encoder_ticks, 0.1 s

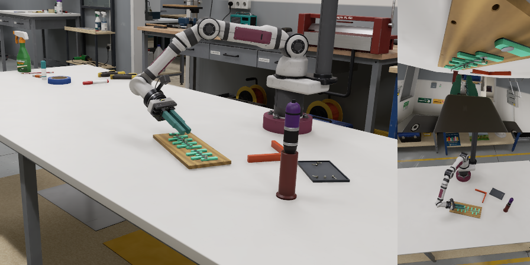R joints 31 74 62 14 112 -1, 434 -46 817, -2 90 -43, -100 -2 -1, 11. Camera 1346 1030 1213, -64 -71 -27, -75 66 2
2404,2895,2750,2202,3319,2036,11

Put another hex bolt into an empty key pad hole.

2346,2846,2774,2184,3271,2016,11
